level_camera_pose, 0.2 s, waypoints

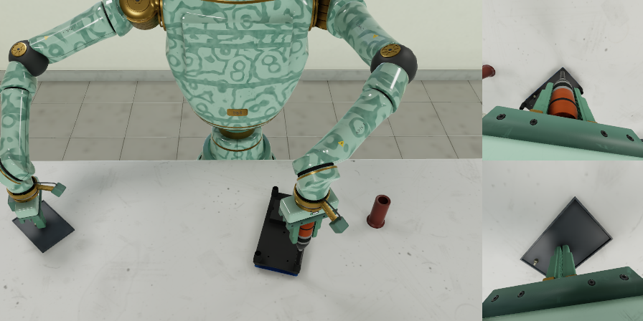R -522 997 723, 0 100 0, 25 0 -97, 3. L 144 837 579, 0 100 1, -94 0 -35, 37. Base. Camera 1772, 1 72 69, 100 -1 0
R370749431500600500525500403003 L536709395500600501406500465037 B500500500

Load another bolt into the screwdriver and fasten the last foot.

R370750431499600501525501403000 L536711395500600501406500465000
